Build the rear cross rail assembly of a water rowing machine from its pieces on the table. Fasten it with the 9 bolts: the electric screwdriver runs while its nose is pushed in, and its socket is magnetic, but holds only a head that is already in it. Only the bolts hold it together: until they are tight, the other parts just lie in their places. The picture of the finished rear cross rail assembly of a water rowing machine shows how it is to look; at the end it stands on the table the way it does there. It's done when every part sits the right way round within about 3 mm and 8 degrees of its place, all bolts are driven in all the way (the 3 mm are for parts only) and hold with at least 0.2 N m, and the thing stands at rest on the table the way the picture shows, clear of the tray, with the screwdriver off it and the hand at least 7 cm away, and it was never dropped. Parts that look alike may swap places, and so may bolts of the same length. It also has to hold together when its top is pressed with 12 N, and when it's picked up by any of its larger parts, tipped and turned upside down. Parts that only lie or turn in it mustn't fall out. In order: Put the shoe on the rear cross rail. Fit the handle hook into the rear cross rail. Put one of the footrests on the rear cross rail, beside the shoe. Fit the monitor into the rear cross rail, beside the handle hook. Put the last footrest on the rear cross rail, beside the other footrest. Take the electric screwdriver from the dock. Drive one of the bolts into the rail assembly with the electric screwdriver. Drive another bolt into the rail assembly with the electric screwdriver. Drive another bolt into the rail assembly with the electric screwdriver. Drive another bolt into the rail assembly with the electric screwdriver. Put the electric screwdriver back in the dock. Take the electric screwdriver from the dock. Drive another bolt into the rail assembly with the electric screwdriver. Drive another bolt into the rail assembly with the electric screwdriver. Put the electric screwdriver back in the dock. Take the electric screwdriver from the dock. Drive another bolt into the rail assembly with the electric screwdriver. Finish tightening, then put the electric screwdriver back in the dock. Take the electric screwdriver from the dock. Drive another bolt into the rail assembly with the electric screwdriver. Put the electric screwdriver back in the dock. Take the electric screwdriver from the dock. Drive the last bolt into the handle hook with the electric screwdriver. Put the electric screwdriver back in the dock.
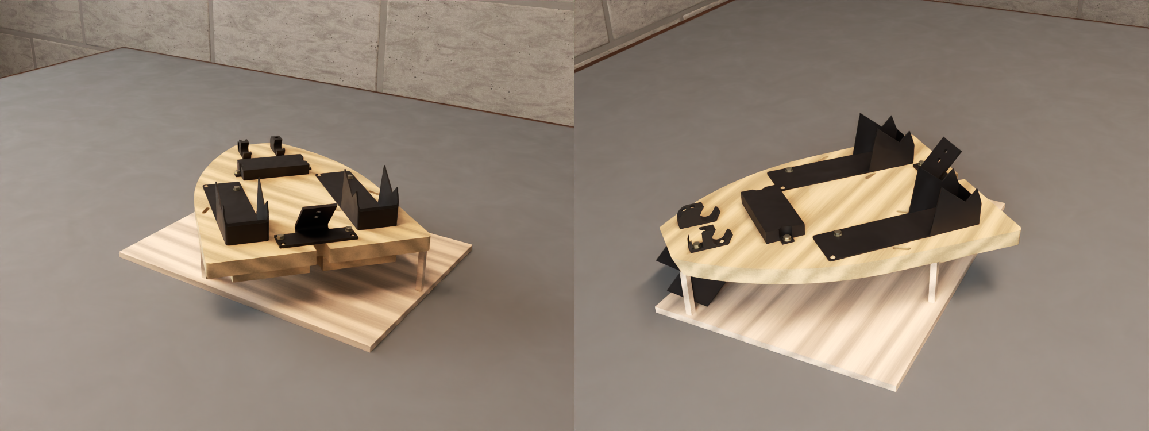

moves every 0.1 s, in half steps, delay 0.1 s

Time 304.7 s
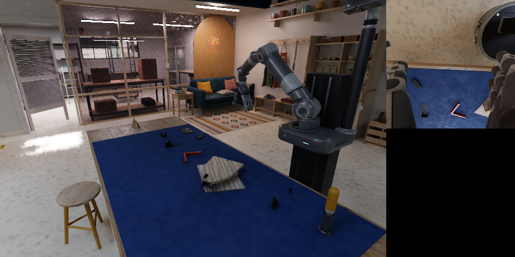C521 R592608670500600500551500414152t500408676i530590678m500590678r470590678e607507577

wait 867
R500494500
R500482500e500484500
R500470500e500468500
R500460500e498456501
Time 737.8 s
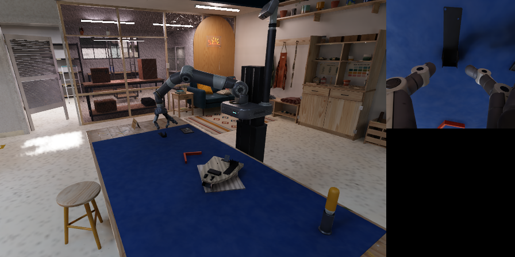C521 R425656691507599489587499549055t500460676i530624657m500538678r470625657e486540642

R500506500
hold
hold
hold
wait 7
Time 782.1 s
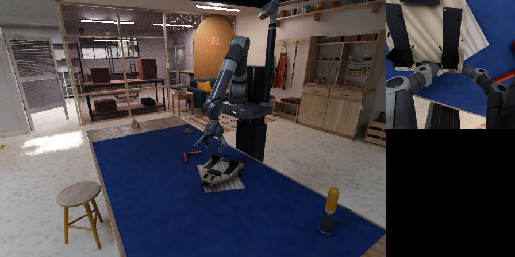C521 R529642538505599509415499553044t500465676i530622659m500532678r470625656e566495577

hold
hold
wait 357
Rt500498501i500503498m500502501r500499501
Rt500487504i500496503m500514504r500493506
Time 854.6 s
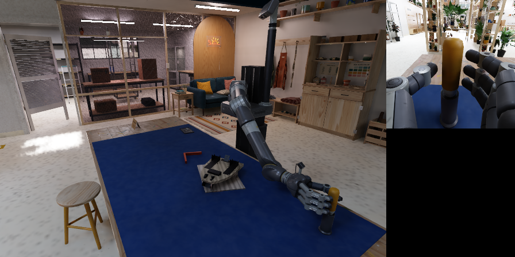C521 R631643419552498415415501448046t500464676i530534678m500534678r470534678e564577544

Rt500517495i500491498m500491498r500491498
Rt500498501i500500501m500500501r500501500
Rt500492502m500503501r500503501
Rt500490503i500503501m500504501r500505501
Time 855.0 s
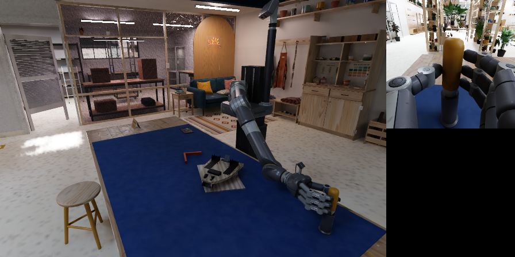C521 R631643419552498415415501448038t500470675i530531678m500531678r470530678e564577544

Rt500495501m500502500r500502500
Rr500501500
Rt500501500
Rt500501500
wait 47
R499500498502500499500
R500500497
Rt500507498i500496499m500496499r500496499
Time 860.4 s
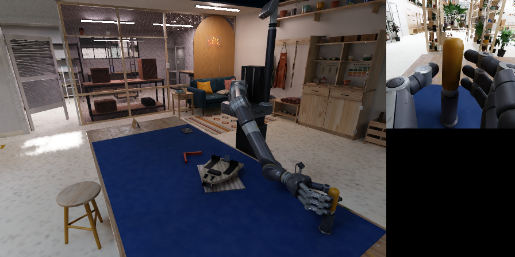C521 R631643419552498415415502448044t500466676i530532678m500532678r470532678e564577544

R500500500t500516495i500492498m500492498r500492498
Rt500524492i500487497m500487497r500487497
Ri500489498m500489498r500489498
Rt500513497m500492499r500493499
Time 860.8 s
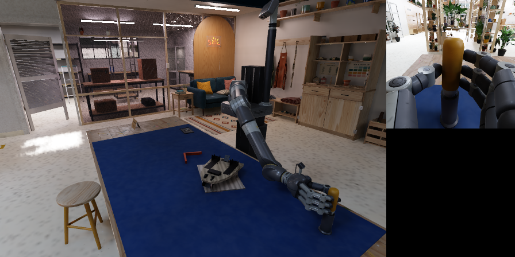C521 R631643419552498415415502448030t500474674i530528677m500527677r470527677e565577544

hold
Rt500520493i500488497m500489497r500490497
Rt500521492r500489497
Rt500523491i500486496m500487496r500487497
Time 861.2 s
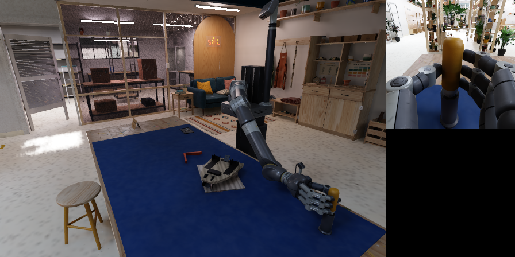C521 R631643419552498415415502448029t500475674i530527677m500526677r470526677e564577544

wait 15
Rt500520493i500488497m500489497r500490497
Rt500508498i500495499m500495499r500496499
Rt500499500i500501500m500501500r500501500
Rt500498500i500502500m500502500r500502500
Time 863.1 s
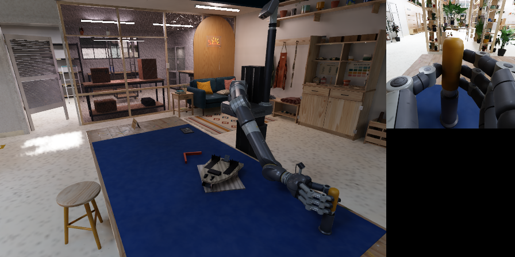C521 R631643419552498415415502448030t500473675i530527678m500527678r470526678e564577544

Rt500498500i500503500m500503500r500503500
Rr500502500
Rt500499500m500502500r500502500
Rt500494500i500504500m500504500r500505500
Rt500493500m500504500r500505500
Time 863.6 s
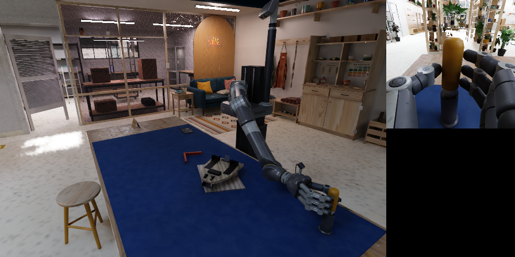C521 R631644419552498415415502448037t500470675i530531678m500531678r470530678e564577544

Rt500493501m500504500
Ri500502500
hold
hold
R498498501500494500500
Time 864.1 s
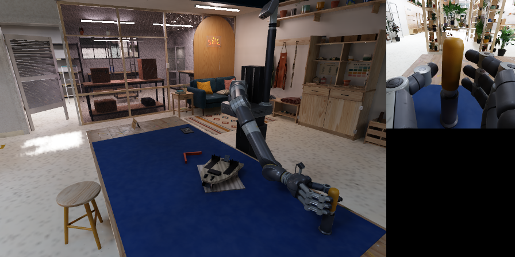C521 R631644419552498415415502448047t500464676i530534678m500534678r470534678e564577544

R497498503496486501500
R496498501494482502500
R497500503497482503500
R498498501498488501500
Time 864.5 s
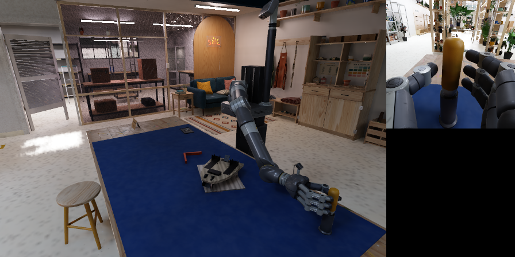C521 R631643419561497421420500439047t500464676i530534678m500534678r470534678e565579545

R498498501498494501500
hold
hold
hold
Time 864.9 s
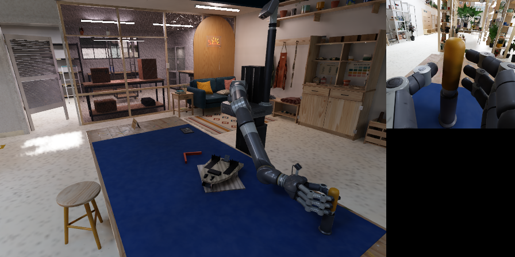C521 R631643420564497423423499436047t500464676i530534678m500534678r470534678e565580545

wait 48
R500500500505500496500
R499502498509500492500t500502500i500498500m500498500r500498500
Rt500504499r500499500
Rt500509498i500495499m500496499r500496499
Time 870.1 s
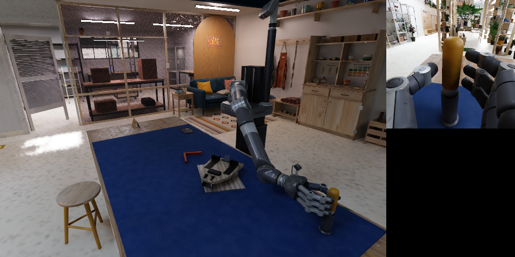C521 R631643419564498423423504436045t500465676i530533678m500533678r470533678e565580545

Rt500515497i500493499m500493499r500493499
Rt500499500i500500501m500499500r500500501
Rt500495502i500502501
Rt500491502m500503501r500503501
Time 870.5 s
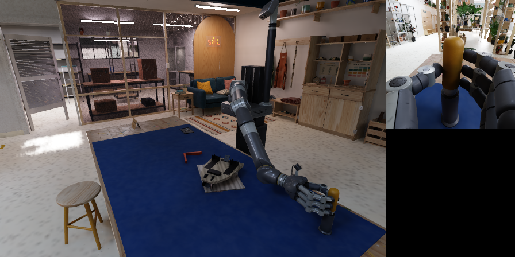C521 R631644419564498423423504436035t500472674i530530678m500530677r470530678e565580545

Rt500495501
hold
hold
hold
hold
Rt500501500
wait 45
R502500499502500499500
Rt500503500i500497500m500497500r500497500
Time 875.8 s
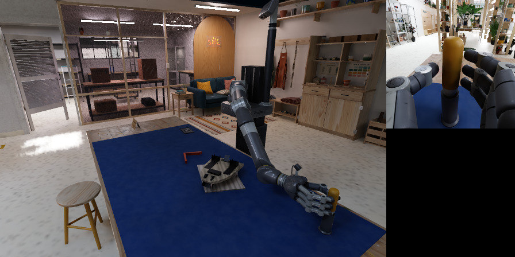C521 R631643419564498423423505436043t500466676i530532678m500532678r470532678e566580545

R502500499t500505498i500497499r500497499
Rt500512496i500493498m500494498r500493498
Rt500519494i500490497m500491497r500490497
Rt500513497i500493499m500493499r500493499
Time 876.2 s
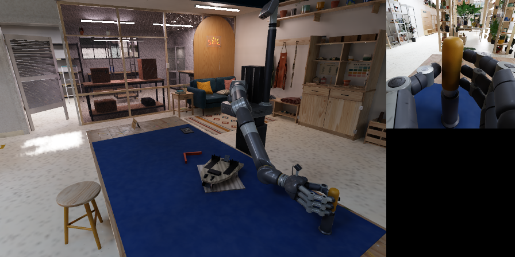C521 R631644419564498423423505436031t500473674i530527677m500527677r470527677e566580545

Rt500518494i500490498m500490498r500490498
Rt500520492i500488497m500488497r500488497
Rt500522492i500486496m500487496r500486496
Ri500486496
hold
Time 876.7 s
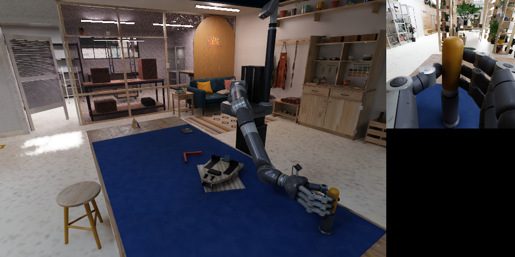C521 R631644419564498423423505436029t500474674i530526677m500526677r470526677e566580545

hold
hold
hold
hold
hold
hold
hold
hold
hold
hold
hold
hold
hold
hold
hold
hold
hold
hold
hold
hold
hold
hold
hold
hold
hold
hold
hold
hold
hold
hold
hold
hold
hold
hold
hold
hold
hold
hold
hold
hold
hold
hold
hold
hold
hold
hold
hold
hold
hold
hold
hold
hold
hold
hold
hold
Rm500488497
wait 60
R498494501
R498490501497500500500
R498478501496500501500
R500466503495500504500
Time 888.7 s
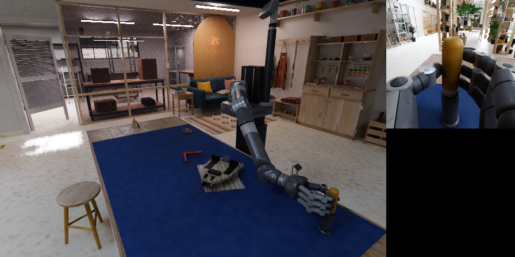C521 R631643419564497423423504436029t500474674i530526677m500526677r470526677e565579544

R500452503495500504500
R501446504495500504500
R500434503
R497428503498500501500
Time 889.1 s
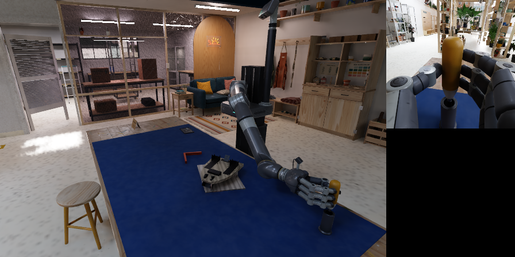C521 R631632420564497423423499436029t500474674i530526677m500526677r470526677e561568544

R485430504500502503500
R476440509501504502500
R454456517504506505500
R435474525504510507500
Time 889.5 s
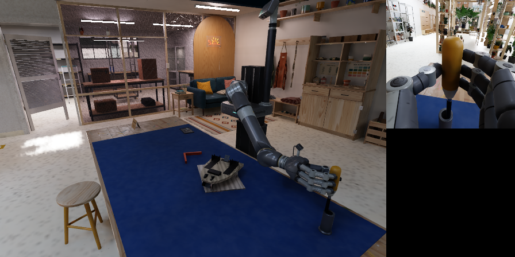C521 R627619421562498421421499438029t500474674i530526677m500526677r470526677e555553547

R417486532505512509500
R413494539505512509500
R412496541505512509500
R415498544506512508500
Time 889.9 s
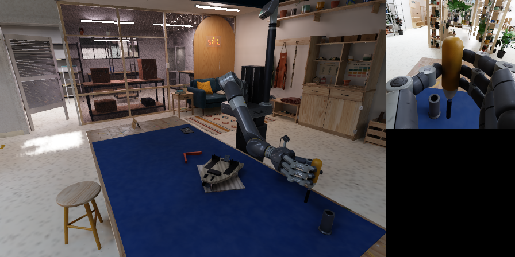C521 R611616428555505416417496445029t500474674i530526677m500526677r470526677e547543552

R416500546505512506500
R417502548505510506500
R420502551505510506500
R420502553505510506500e464464538
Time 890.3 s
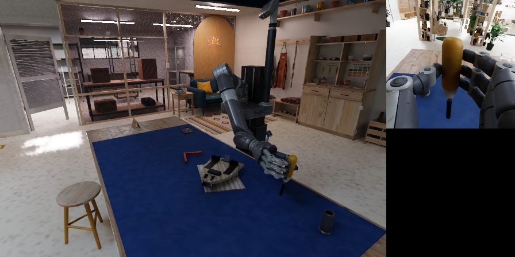C521 R592617438546511412412493453029t500474674i530526677m500526677r470526677e539532559

R421502555504510505500
R421502555504508505500
R422504557505508506500
R423506561507508505500
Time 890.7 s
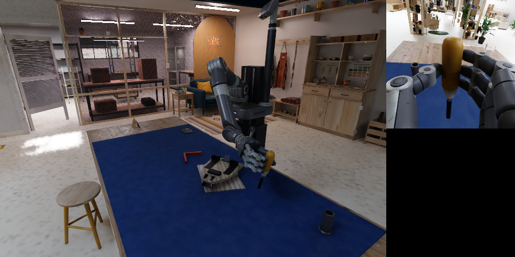C521 R574617450539516409409491459029t500474674i530526677m500526677r470526677e532524567

R424504565505508503500
R426502564504508505500
R429502564504508505500e473476540
R431504564504508505500
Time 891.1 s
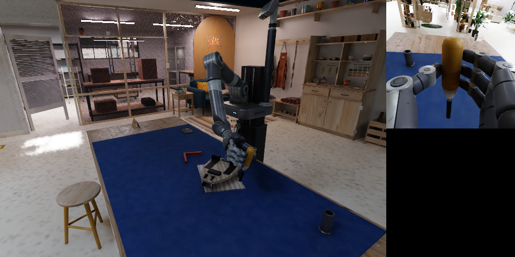C521 R555618466531522408407489466029t500474674i530526677m500526677r470526677e525515578

R430504566505508503500
R431506570505508503500
R432504572504508505500
R432504572505508503500
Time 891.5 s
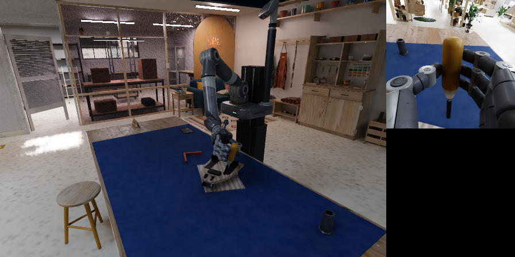C521 R540620481524527407405487472029t500474674i530526677m500526677r470526677e521510587

R435504572504506502500e479484546
R437504575504506502500
R440504575505508503500
R445504574505508503500
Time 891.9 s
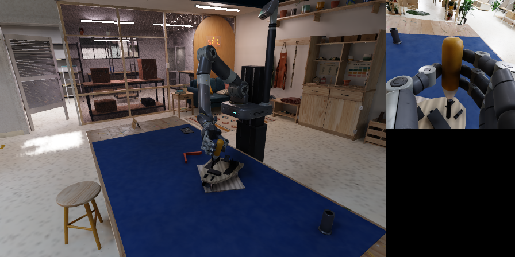C521 R525621498518531406404486477029t500474674i530526677m500526677r470526677e518506597

R447504575504508505500
R447506577505508503500
R451508582505506503500
R452506584505506503500e483492548
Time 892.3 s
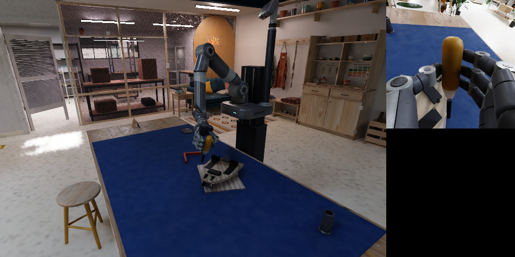C521 R513622515511535407403484482029t500474674i530526677m500526677r470526677e516503606

R451506585504506502500
R452504586504508502500
R455504584505508503500
R459504583505506503500
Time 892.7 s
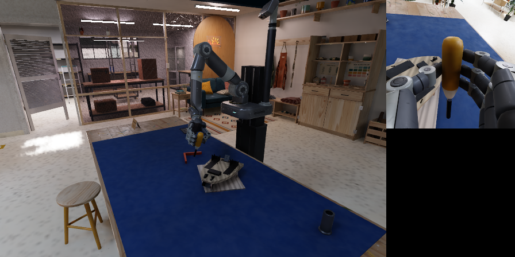C521 R502624534505538408402482487029t500474674i530526677m500526677r470526677e513500617

R458508587507506502500
R456508591507508502500
R460506590504508502500
R465506589504508502500
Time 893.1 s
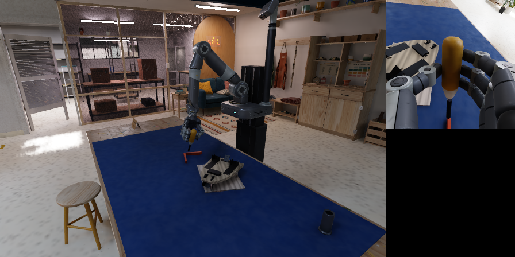C521 R494626552500542409402481491029t500474674i530526677m500526677r470526677e512499624

R463508590507508502500
R464506592507508502500
R469506591505508503500
R470508589505508503500
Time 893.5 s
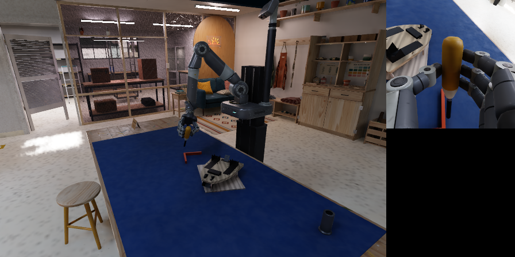C521 R485628575492546412402479498029t500474674i530526677m500526677r470526677e511498636

R471508591507508502500
R473506593507508502500
R477506594507508502500
R481510593506508501500
